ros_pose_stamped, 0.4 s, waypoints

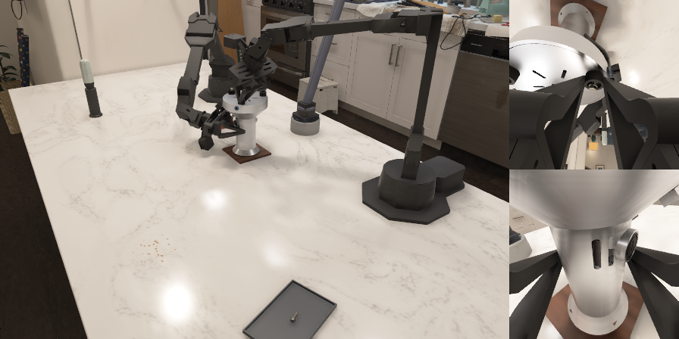R 264 35 84, -63 77 -13, 78 63 -1, 61. L 297 78 198, 12 -45 -88, 96 27 -1, 19. Camera 831 974 565, -47 -73 -49, -84 54 0
right_pose: {position: {x: 0.2640, y: 0.0351, z: 0.0841}, orientation: {x: -0.326, y: -0.678, z: -0.280, w: 0.596}}
right_gripper: {position: 0.0605}
left_pose: {position: {x: 0.2973, y: 0.0782, z: 0.1981}, orientation: {x: 0.585, y: 0.774, z: -0.149, w: 0.189}}
left_gripper: {position: 0.0190}

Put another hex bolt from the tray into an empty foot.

right_pose: {position: {x: 0.2640, y: 0.0349, z: 0.0842}, orientation: {x: -0.326, y: -0.678, z: -0.280, w: 0.596}}
right_gripper: {position: 0.0563}
left_pose: {position: {x: 0.2969, y: 0.0782, z: 0.1958}, orientation: {x: 0.586, y: 0.775, z: -0.149, w: 0.184}}
left_gripper: {position: 0.0340}
